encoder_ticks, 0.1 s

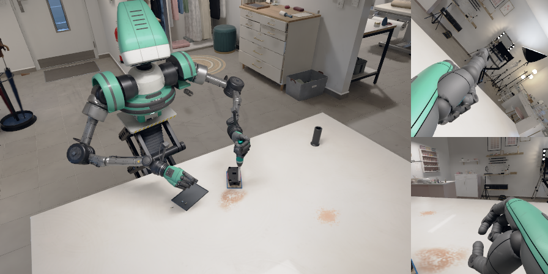R joints 24 44 -40 113 -11 -23 97, 558 -72 879, 46 67 -59, 86 -17 48, 4, tips 18 33 106, 18 61 108, 6 44 74, -10 40 66, -22 39 60. L joints 60 52 -69 102 131 15 24, 625 71 1009, 34 -94 0, -94 -34 -3, 0, tips 66 -95 80, 22 -37 67, 5 -35 68, -11 -30 63, -27 -37 70. Torso joints 229. Base. Camera 1316 -553 1738, -67 47 -58, 60 80 -4
2316,2551,1589,3333,1927,1789,3148,4,18,33,106,18,61,108,6,44,74,-10,40,66,-22,39,60,2735,2643,1265,3206,3541,2214,2323,0,66,-95,80,22,-37,67,5,-35,68,-11,-30,63,-27,-37,70,229,0,0,2048

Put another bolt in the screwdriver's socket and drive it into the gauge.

2315,2551,1590,3333,1926,1789,3148,4,18,33,106,18,61,108,7,44,74,-10,40,66,-22,39,60,2743,2643,1256,3205,3550,2215,2316,0,64,-95,80,22,-39,62,6,-37,63,-11,-33,59,-27,-38,69,229,0,0,2048
